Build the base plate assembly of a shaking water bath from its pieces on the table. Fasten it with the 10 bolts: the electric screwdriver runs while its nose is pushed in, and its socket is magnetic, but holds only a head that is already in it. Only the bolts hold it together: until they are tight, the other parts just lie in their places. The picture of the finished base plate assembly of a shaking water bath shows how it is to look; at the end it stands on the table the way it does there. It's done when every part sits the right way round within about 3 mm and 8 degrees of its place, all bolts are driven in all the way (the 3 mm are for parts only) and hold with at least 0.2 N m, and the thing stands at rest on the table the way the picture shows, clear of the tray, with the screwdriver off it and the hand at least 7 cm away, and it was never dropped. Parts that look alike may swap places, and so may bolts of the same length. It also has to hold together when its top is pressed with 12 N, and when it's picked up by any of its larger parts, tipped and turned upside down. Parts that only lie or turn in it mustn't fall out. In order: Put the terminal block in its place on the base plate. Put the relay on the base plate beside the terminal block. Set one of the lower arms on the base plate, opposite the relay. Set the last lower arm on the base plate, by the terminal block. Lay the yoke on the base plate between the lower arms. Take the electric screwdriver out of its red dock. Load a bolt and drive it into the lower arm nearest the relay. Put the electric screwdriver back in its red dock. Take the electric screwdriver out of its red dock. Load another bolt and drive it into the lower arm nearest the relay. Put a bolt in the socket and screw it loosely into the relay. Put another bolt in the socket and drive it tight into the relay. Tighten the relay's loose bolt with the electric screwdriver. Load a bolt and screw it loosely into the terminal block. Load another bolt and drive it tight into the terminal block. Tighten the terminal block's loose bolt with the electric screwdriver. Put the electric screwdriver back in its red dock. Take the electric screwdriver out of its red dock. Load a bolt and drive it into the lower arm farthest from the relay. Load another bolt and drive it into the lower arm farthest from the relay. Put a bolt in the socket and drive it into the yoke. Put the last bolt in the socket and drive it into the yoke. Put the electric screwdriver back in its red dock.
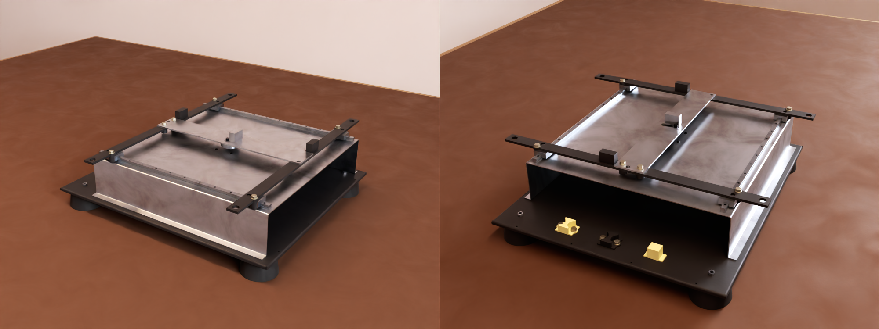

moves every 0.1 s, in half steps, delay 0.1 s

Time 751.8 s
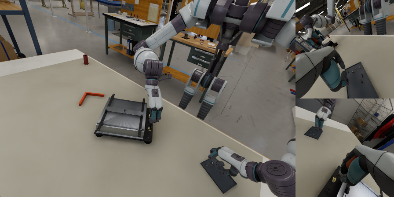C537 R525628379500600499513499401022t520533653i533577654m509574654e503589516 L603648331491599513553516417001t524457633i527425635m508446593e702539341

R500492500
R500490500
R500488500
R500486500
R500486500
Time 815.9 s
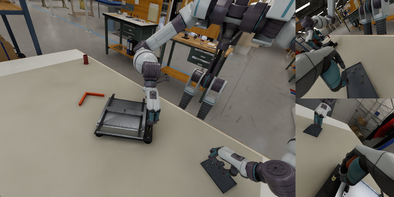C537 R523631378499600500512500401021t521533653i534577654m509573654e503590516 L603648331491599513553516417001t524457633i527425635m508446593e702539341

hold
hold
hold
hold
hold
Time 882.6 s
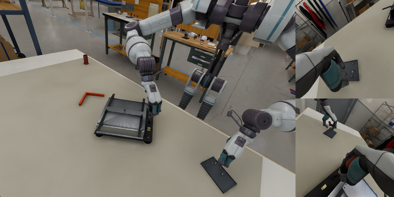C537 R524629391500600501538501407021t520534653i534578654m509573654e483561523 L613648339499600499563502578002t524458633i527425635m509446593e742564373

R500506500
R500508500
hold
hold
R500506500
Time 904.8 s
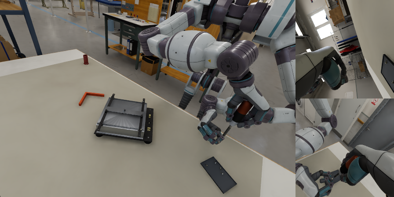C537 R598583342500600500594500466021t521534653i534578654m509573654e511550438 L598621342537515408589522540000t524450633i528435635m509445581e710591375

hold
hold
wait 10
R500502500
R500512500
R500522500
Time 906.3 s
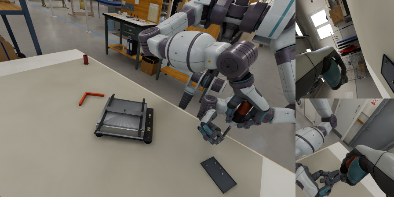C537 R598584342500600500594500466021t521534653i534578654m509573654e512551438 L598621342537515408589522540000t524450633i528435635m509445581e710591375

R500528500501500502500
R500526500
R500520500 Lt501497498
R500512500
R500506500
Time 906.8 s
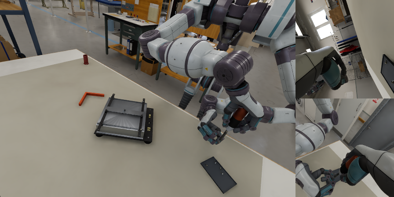C537 R598591341500600501594501466021t521534653i534578654m509573654e513554439 L598621342537515408589522540000t524450633i528435635m509445581e710591375

R500502500e498496501
R500502500
R500502500
R500504500
R500502500
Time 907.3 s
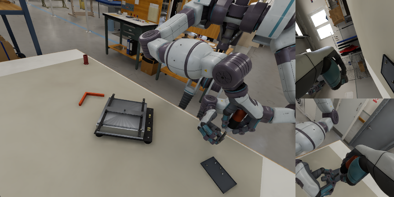C537 R598592341499600501594501466021t521534653i534578654m509573654e513554439 L598621342537515408589522540000t524450633i528435635m509445581e710591375

R500500500
hold
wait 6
R500500500 Li500502499
hold
hold
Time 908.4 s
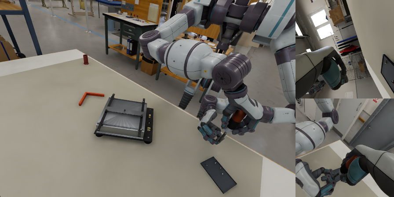C537 R598593341499600501594501466021t521534653i534578654m509573654e513554439 L598621342537515408589522540000t524450633i528435635m509445581e710591375

R500498500
hold
hold
hold
hold
R500500500
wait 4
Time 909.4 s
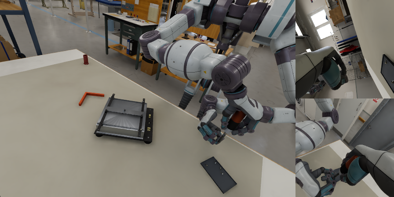C537 R598594341500600501594501466021t521534653i534578654m509573654e513555439 L598621342537515408589522540000t524450633i528435635m509445581e710591375

hold
hold
hold
R502500499
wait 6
R500498500500504500500
R498498501500512500500
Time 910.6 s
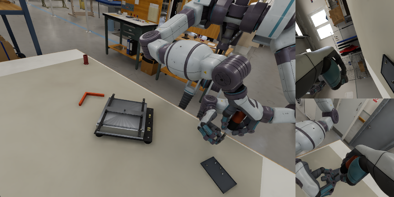C537 R598594341500600501594501466021t521534653i534578654m509573654e513555439 L598621342537515408589522540000t524450633i528435635m509445581e710591375

R498500501499520498500
R498500501499524498500
R498498501500524500500
R498498501500524500500
R501500502500524500500
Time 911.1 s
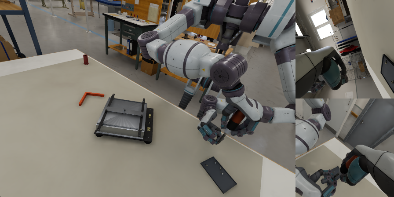C537 R598594341500600501587500450021t521534653i534578654m509573654e511556442 L598621342537515408589522539000t525451633i528435635m509445581e710591375

R500500503498524501500
R500498503498524501500
R498498501500524500500
R497500500500524500500
R498500501500524500500
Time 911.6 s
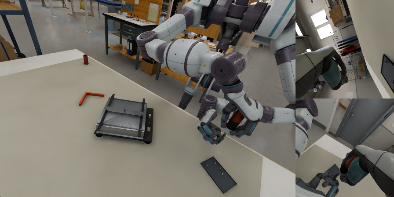C537 R598594341500600501573501431021t520534653i534578654m509573654e509557445 L598621342537515408589522540000t525451633i528435635m509445581e710591375

R498498501500524500500
R500498500500524500500
R501498502498524501500
R501500502498524501500
R500498503500524500500
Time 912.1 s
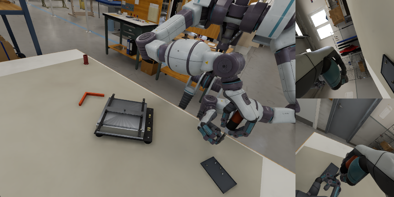C537 R597594341501600501555501416021t521534653i534578654m509573654e509559447 L598621342537515408589522540000t525451633i528435635m509445581e710591375

R500498503500524500500
R498500501498524501500
R500500500500524500500
R501498502500524500500
R501498502500524500500
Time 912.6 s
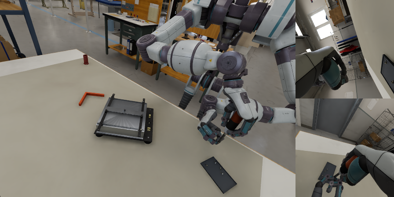C537 R597594342501600501534500406021t520534653i534578654m509573654e510562448 L598621342537515408589522540000t525451633i528435635m509445581e710591375

R500498503500524500500
R498500501500524500500
R501498502498524501500
R501498502500524503500
R501498502501524502500
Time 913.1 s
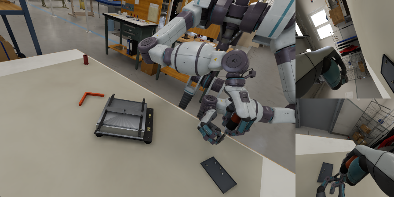C537 R597594342501600500511500401021t520534653i534578654m509573654e513566447 L598621342537515408589522540000t525451633i528435635m509445581e710591375

R500498500500524500500
R498500501500524500500
R500498503500524500500
R501498502500524500500
R501500502500524503500 Li500502500
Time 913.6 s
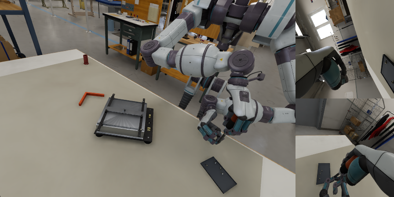C537 R597594342502600500488501401021t520534653i534578654m509573654e517569446 L598621342537515408589522540000t525451633i528435635m509445581e710591375

R501500502500524503500
R501500502500524500500
R501500502500524500500
R501498502501524502500
R501498502501520502500
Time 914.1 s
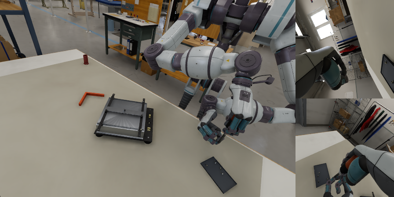C537 R597595342502600500465500406021t520534653i534578654m509573654e523572443 L598621342537515408589522540000t525451633i528435635m509445581e710591375

hold
R500500500500504500500
hold
R498498501 Li500501499
Re614630539
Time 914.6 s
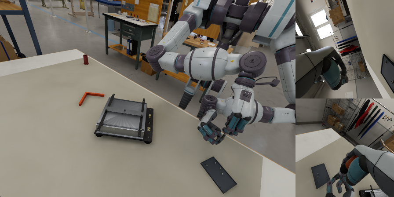C537 R597595343501600500456501410021t520534653i534578654m509573654e525573441 L598621342537515408589522540000t525451633i528435635m509445581e710591375

hold
R500502503 Li500502499
R498494501500496503500 L500494500498500501500
R499494498500486503500
R497502500500478500500
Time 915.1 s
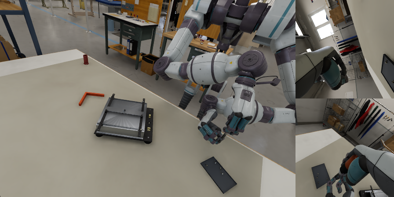C537 R597594343501600500458501409021t521534653i534578654m509573654e539589446 L599620342537514408589523539000t525451633i528435635m509445581e710591375

R499498498500474500500
R500496500500474500500
R501496502500474500500
R500498500499474498500
R499498498499474498500
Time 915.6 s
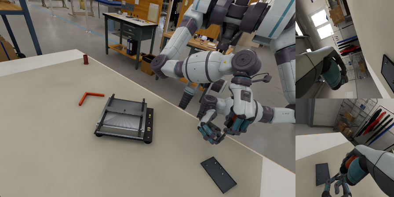C537 R597594342501600501479501402021t521534653i534578654m509573654e534587448 L598621342537514408589522539000t525451633i528435635m509445581e710591375

R497498500500474500500 Lt500496498
R500498500500474500500e475486507
R500500500500478500500
R500500500500488500500
R500502500
